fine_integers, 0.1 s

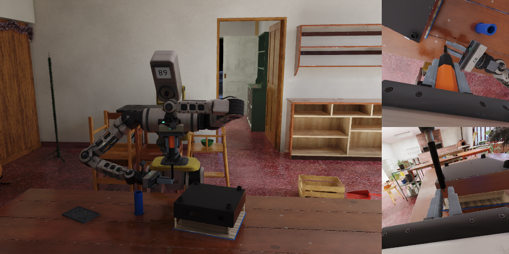R 299 31 129, 17 99 -1, 99 -17 0, 12. L 298 40 282, 0 1 -100, 1 -100 -1, 27. Base. Camera 1741 262 702, -97 -9 -21, -9 100 -1
29887,3082,12896,-13412,-11274,-13308,1214,29755,3976,28207,-31355,-216,5,2703,0,0,0

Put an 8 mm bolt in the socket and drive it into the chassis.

29867,3095,12908,-13434,-11272,-13312,1214,29757,3973,28399,-31356,-219,3,754,-18,0,0
